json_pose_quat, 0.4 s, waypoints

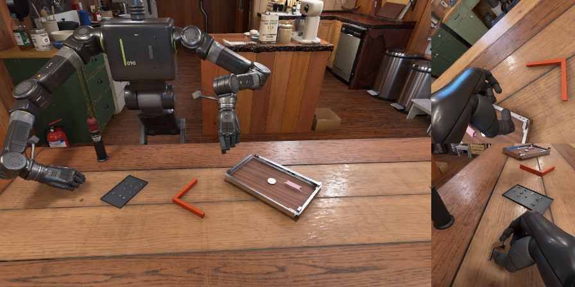R 438 -225 16, -54 7 -84, 14 99 0, 10, tips 15 29 124, 15 65 125, 6 43 74, -10 40 66, -21 39 60. L 475 329 162, 0 0 -100, -100 1 0, 19, tips 17 -23 106, 17 -71 107, 6 -44 74, -10 -40 66, -21 -39 60. Base. Camera 1202 259 658, -84 5 -54, 6 100 0
{"right": {"position": [0.438, -0.225, 0.016], "rotation": [0.285, -0.066, -0.956, -0.019], "gripper": 0.010, "thumb": [0.015, 0.029, 0.124], "index": [0.015, 0.065, 0.125], "middle": [0.006, 0.043, 0.074], "ring": [-0.010, 0.040, 0.066], "little": [-0.021, 0.039, 0.060]}, "left": {"position": [0.475, 0.329, 0.162], "rotation": [0.000, 0.703, -0.711, 0.000], "gripper": 0.019, "thumb": [0.017, -0.023, 0.106], "index": [0.017, -0.071, 0.107], "middle": [0.006, -0.044, 0.074], "ring": [-0.010, -0.040, 0.066], "little": [-0.021, -0.039, 0.060]}, "base": [0.000, 0.000, 0.000]}

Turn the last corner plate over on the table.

{"right": {"position": [0.439, -0.226, 0.017], "rotation": [0.284, -0.067, -0.956, -0.018], "gripper": 0.005, "thumb": [0.015, 0.033, 0.124], "index": [0.015, 0.061, 0.125]}, "left": {"position": [0.475, 0.328, 0.163], "middle": [0.006, -0.043, 0.073], "ring": [-0.010, -0.041, 0.065], "little": [-0.021, -0.039, 0.059]}}
